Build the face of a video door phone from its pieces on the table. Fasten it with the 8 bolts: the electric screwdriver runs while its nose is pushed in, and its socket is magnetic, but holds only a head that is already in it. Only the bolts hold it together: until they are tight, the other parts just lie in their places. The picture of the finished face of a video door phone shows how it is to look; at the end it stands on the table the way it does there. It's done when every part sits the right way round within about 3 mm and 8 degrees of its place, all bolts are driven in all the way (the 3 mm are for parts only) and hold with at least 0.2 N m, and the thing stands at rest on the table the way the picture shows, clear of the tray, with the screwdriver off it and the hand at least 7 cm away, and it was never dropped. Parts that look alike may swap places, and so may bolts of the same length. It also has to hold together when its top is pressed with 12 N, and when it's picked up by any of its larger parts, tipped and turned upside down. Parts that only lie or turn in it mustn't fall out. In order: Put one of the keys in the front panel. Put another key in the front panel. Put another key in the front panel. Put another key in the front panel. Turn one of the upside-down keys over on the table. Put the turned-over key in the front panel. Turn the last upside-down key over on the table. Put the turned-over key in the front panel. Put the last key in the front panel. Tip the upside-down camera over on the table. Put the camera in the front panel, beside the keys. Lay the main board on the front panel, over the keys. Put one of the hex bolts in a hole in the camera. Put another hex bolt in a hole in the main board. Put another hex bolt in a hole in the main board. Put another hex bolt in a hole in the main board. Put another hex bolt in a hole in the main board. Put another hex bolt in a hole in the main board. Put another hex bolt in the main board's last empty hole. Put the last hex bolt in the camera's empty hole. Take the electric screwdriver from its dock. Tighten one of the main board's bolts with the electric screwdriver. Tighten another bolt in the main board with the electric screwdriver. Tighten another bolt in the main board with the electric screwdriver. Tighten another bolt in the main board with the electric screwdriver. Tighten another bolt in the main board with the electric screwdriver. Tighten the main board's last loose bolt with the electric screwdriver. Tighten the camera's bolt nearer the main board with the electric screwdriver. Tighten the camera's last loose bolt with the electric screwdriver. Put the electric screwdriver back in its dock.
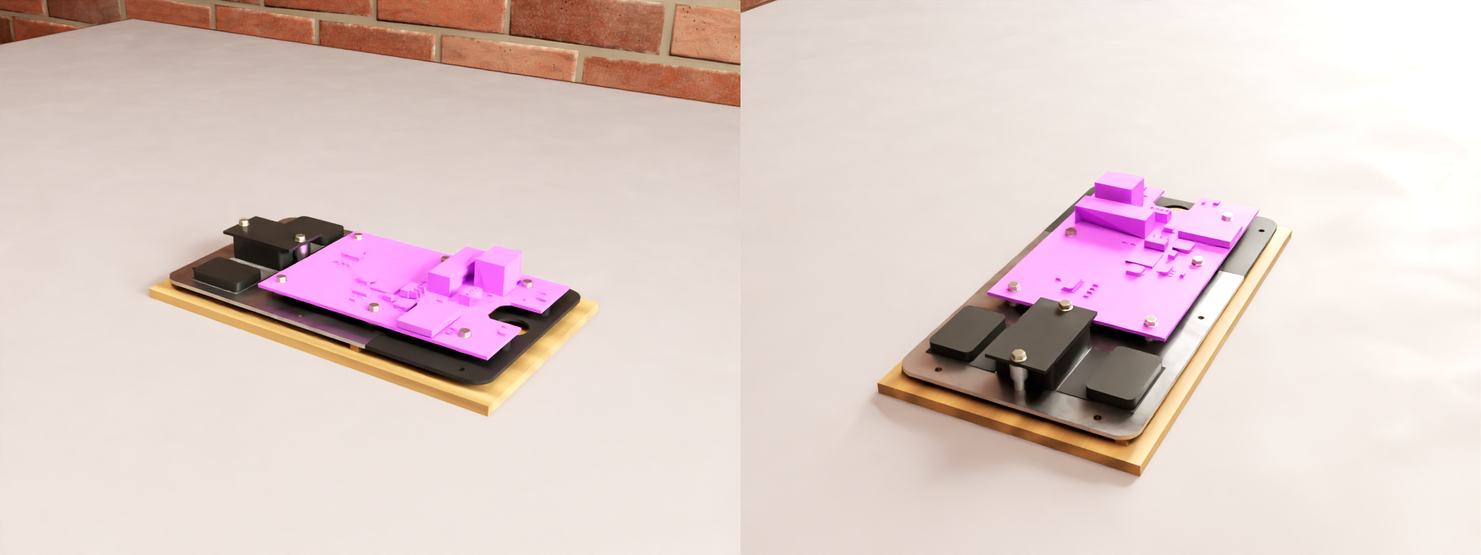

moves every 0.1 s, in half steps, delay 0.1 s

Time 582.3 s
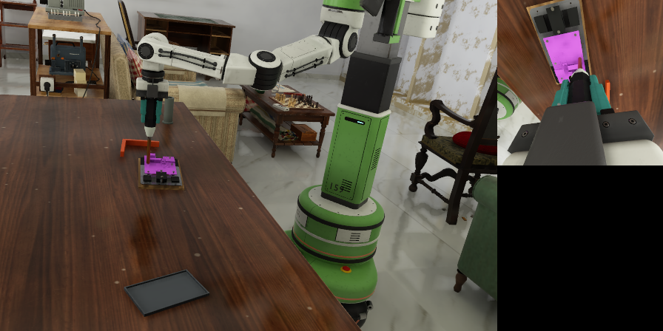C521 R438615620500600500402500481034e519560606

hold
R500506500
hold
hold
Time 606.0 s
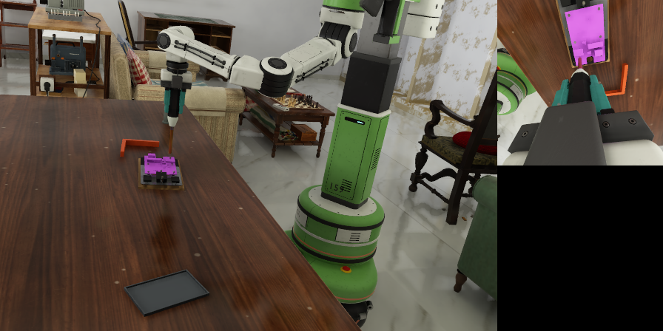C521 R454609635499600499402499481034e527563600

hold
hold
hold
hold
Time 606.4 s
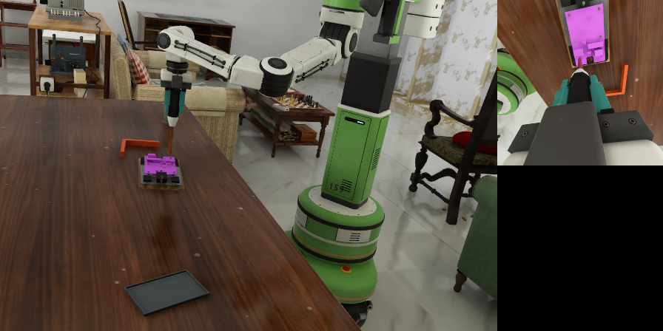C521 R454609635499600499402499481034e527563600

hold
R501500502
R501502502
R502504504
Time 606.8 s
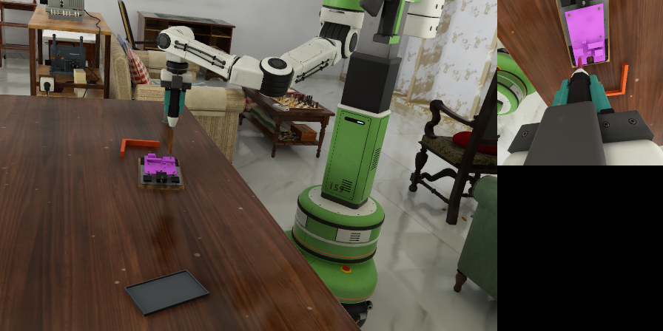C521 R454609635499600499402499481034e527563600

R502506506
R503506507
R503506507
R503506507
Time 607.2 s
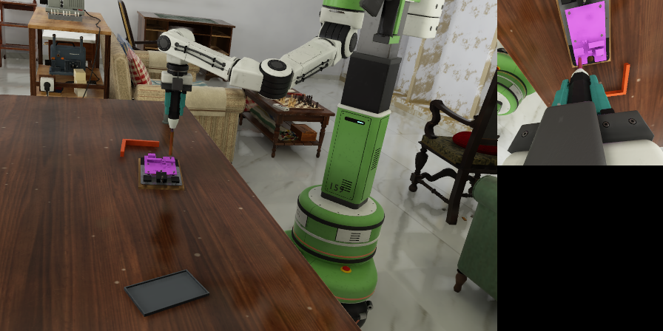C521 R454611636499600499402499481034e527564600

R502508506
R502506504
R502504504
R501502502
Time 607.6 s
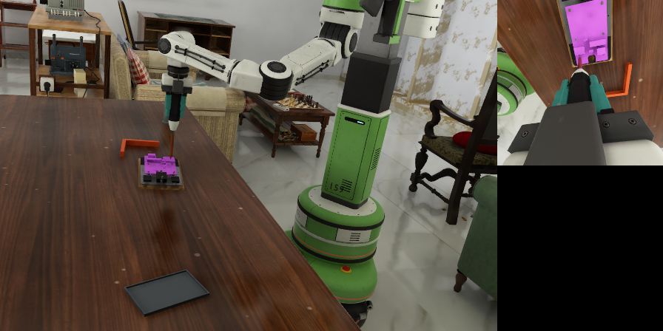C521 R454613637499600499402499481034e527565600

R500502500
R500502500
R500504500
R499504498498500501500
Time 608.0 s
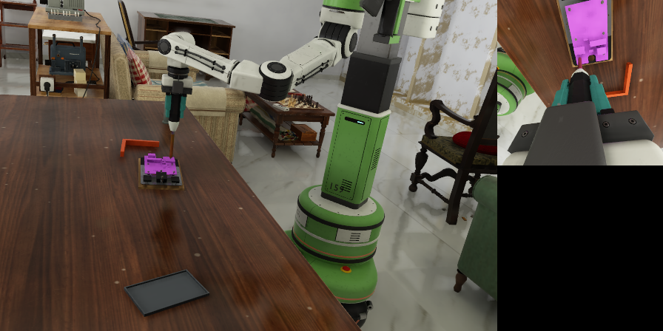C521 R454614637499600499402499481034e527566601

R499504498
R499506498
hold
R499506498
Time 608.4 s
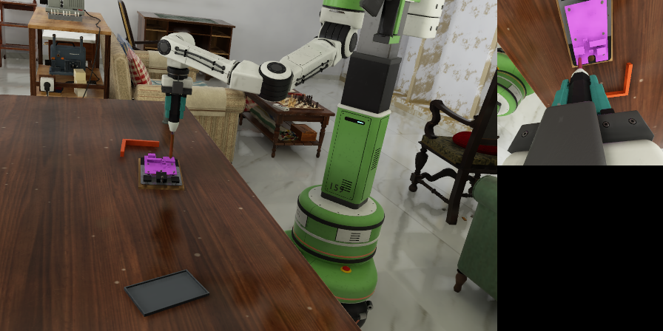C521 R454614637499600499402499481034e527566601

R501508497
R501508497
R501508497
R499508498
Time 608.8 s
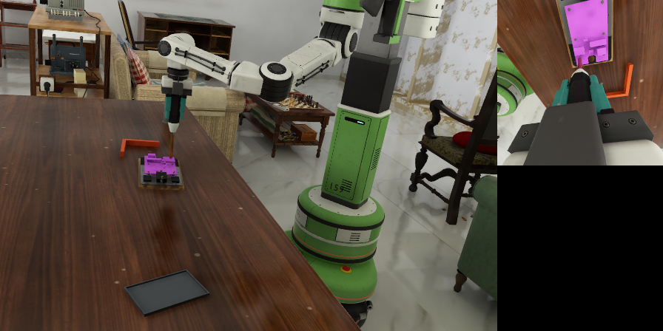C521 R454615637499600499402499481034e528566601

hold
hold
R499508498
hold
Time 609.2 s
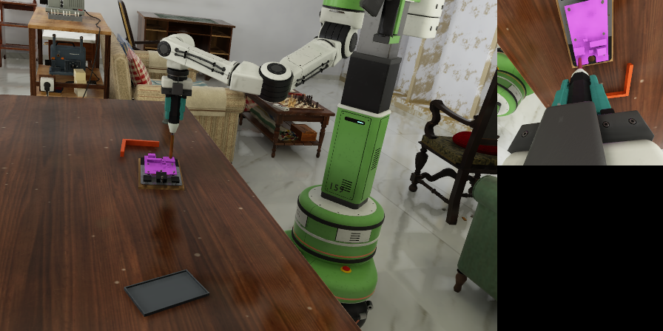C521 R454615637499600499402499481034e527567601

hold
hold
hold
hold
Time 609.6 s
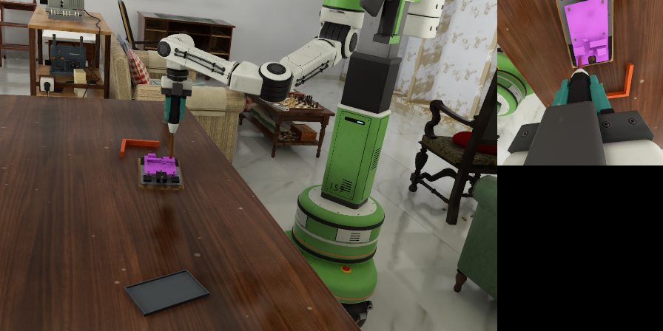C521 R454615637500600500402499481034e527567601

hold
R501508497
hold
hold
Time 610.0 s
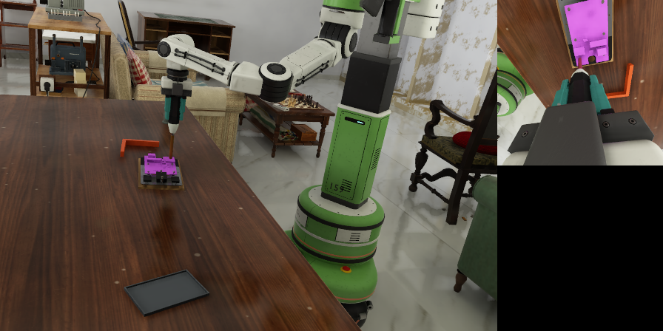C521 R454615637499600499402499481034e527567601

R499508498
hold
hold
hold
